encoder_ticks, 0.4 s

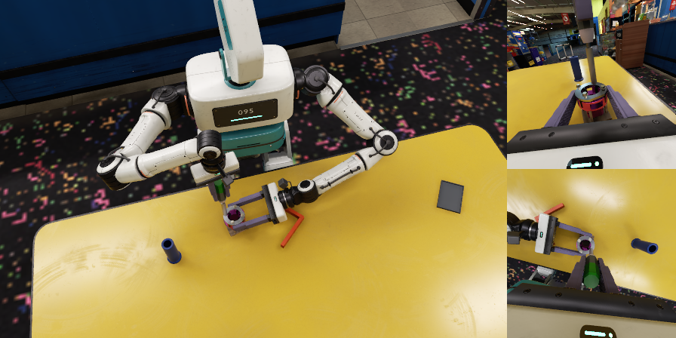R joints 98 32 -68 113 -73 111 -108, 361 -116 213, 0 0 -100, 22 -97 0, 28. L joints 53 43 -84 114 123 -15 111, 367 -88 62, 7 -97 -22, -100 -7 0, 72. Torso joints 248. Base. Camera 1045 -69 1379, -54 5 -84, 16 99 -5
3162,2418,1275,3334,1221,3313,821,28,2648,2540,1087,3347,3453,1877,3310,72,248,0,0,2048

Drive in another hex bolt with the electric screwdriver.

3148,2422,1273,3342,1208,3308,820,18,2646,2539,1090,3344,3455,1874,3308,66,248,0,0,2048
